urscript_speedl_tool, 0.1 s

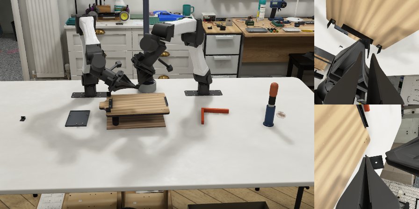R -101 666 1532, 87 47 -17, 47 -88 -6, 1. L -68 639 1520, -62 78 0, 30 23 -93, 14. Camera 835, 0 44 90, 100 0 0

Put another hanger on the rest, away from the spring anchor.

speedl(in_tool([0.000, 0.000, 0.000, 0.00, 0.00, 0.00]), a=5) # right
rq_move(255) # right
speedl(in_tool([-0.007, -0.002, 0.042, -0.06, -0.02, -0.09]), a=5) # left
rq_move(208) # left
